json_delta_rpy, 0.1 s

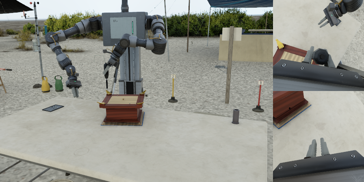R 498 -293 149, 51 35 -79, 80 -52 30, 15. L 450 -77 320, 12 -56 -82, -98 -20 0, 31. Base. Camera 2355 507 698, -95 -18 -26, -18 98 -2

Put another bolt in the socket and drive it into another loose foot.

{"right": {"position": {"x": -8.4, "y": -20.2, "z": -7.9}, "rotation": {"roll": -4.9, "pitch": 1.1, "yaw": 2.3}, "grip": 0.09}, "left": {"position": {"x": -5.3, "y": 4.5, "z": -4.1}, "rotation": {"roll": 0.1, "pitch": -0.3, "yaw": 1.0}, "grip": 0.00}}
